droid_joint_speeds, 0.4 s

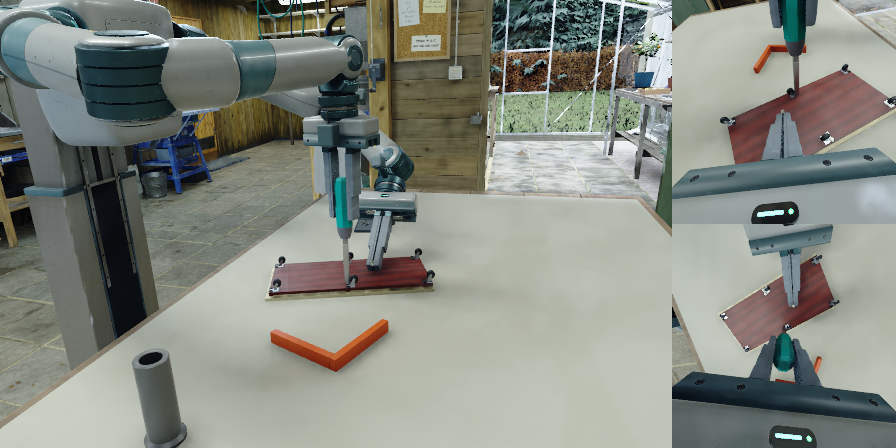R joints 79 29 -82 98 -99 93 -6, 616 -124 919, 0 0 -100, 96 -28 0, 28. L joints 62 25 -87 76 -65 39 -65, 649 -52 792, 1 -79 -61, -100 -1 0, 2. Torso joints 718. Base. Camera 882 -897 1156, -33 89 -30, 94 33 -5

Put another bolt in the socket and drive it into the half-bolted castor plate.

[0.02, 0.00, 0.01, 0.03, 0.02, 0.03, 0.02, 1.00, 0.00, 0.00, 0.00, 0.01, 0.00, 0.00, 0.00, 1.00, 0.000, 0.000, 0.000, 0.000]
